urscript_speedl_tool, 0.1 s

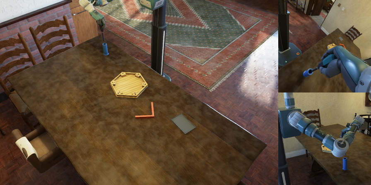R -336 954 1701, 8 100 3, 85 -6 -53, 24, tips 15 27 124, 24 64 125, 6 68 125, -10 43 56, -22 42 51. Base. Camera 2011, -1 72 69, 100 2 0

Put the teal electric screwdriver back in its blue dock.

speedl(in_tool([-0.001, 0.002, 0.064, 0.00, 0.00, 0.00]), a=5)
rq_move(229)
set_thumb([0.000, 0.000, 0.000])
set_index([0.000, 0.000, 0.000])
set_middle([0.000, 0.000, 0.000])
set_ring([0.000, 0.000, 0.000])
set_little([0.000, 0.000, 0.000])
set_base([0.000, 0.000, 0.00])
